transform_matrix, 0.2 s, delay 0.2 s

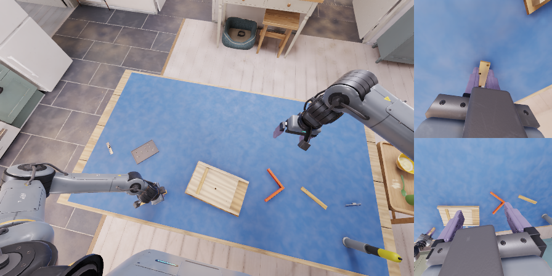R 512 -262 349, 1 0 -100, 1 -100 0, 94. L 186 266 16, 0 0 -100, -80 -59 0, 20. Base. Camera 215 12 933, 35 8 -93, 21 -98 0
right matrix: 1.000 0.011 0.006 0.512 0.011 -1.000 0.001 -0.262 0.006 -0.001 -1.000 0.349; gripper: 0.094
left matrix: 0.595 -0.804 0.004 0.186 -0.804 -0.595 -0.005 0.266 0.006 0.000 -1.000 0.016; gripper: 0.020
base: 0.000 0.000 0.000

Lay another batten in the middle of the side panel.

right matrix: 0.959 0.275 0.066 0.497 0.257 -0.945 0.204 -0.220 0.119 -0.179 -0.977 0.331; gripper: 0.080
left matrix: 0.574 -0.819 -0.006 0.191 -0.819 -0.573 -0.033 0.263 0.024 0.024 -0.999 0.053; gripper: 0.000
